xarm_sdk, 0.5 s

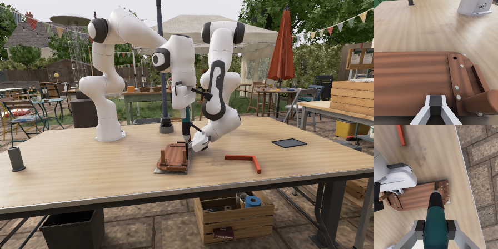R 560 60 232, 0 2 -100, 92 -40 0, 31. L 394 94 34, -21 -83 -52, -97 24 -1, 0. Camera 1301 -38 380, -96 13 -25, 14 99 -3
right.set_servo_cartesian([559.6, 60.5, 231.6, -179.8, -0.9, 66.4])
right.set_gripper_position(332)
left.set_servo_cartesian([394.4, 94.4, 34.5, -179.4, -58.4, -104.7])
left.set_gripper_position(0)

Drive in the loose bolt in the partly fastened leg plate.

right.set_servo_cartesian([558.6, 61.3, 240.0, -180.1, -0.6, 66.4])
right.set_gripper_position(229)
left.set_servo_cartesian([392.8, 94.5, 28.5, -179.9, -58.0, -104.2])
left.set_gripper_position(1)
